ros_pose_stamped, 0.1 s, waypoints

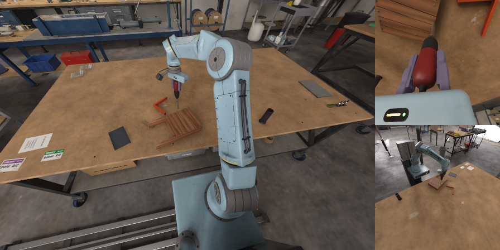R 620 125 247, -6 7 -100, 71 71 1, 30. Base. Camera 13 170 676, 60 -12 -79, -20 -98 0
pose: {position: {x: 0.6202, y: 0.1254, z: 0.2471}, orientation: {x: -0.383, y: -0.923, z: -0.021, w: 0.041}}
gripper: {position: 0.0304}
base: {forward: 0.0000, left: 0.0000, turn_left: 0.000}

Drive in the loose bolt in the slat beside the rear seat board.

pose: {position: {x: 0.6152, y: 0.1324, z: 0.2351}, orientation: {x: -0.383, y: -0.922, z: -0.021, w: 0.041}}
gripper: {position: 0.0000}
base: {forward: -0.0001, left: -0.0001, turn_left: 0.000}
